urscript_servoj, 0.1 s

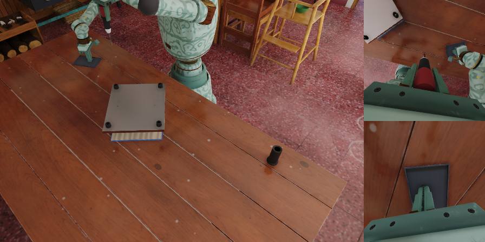R joints 79 36 -80 77 -137 99 -129, 578 -239 15, 0 0 -100, 65 76 0, 2. L joints 122 5 -82 73 -120 131 39, 495 -18 353, 0 0 -100, 25 -97 0, 37. Torso joints 249. Base. Camera 896 1224 972, -38 -56 -74, -82 57 -1
servoj([1.3867, 0.6329, -1.4032, 1.3486, -2.3917, 1.7299, -2.2537]) # right
rq_move(250) # right
servoj([2.1361, 0.0806, -1.4344, 1.2816, -2.1011, 2.2933, 0.6840]) # left
rq_move(169) # left
set_torso([0.249])
set_base([0.000, 0.000, 0.0000])

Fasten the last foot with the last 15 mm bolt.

servoj([1.3959, 0.6409, -1.4062, 1.3628, -2.3901, 1.7426, -2.2518]) # right
rq_move(243) # right
servoj([2.1394, 0.0796, -1.4346, 1.2806, -2.1008, 2.2955, 0.6831]) # left
rq_move(255) # left
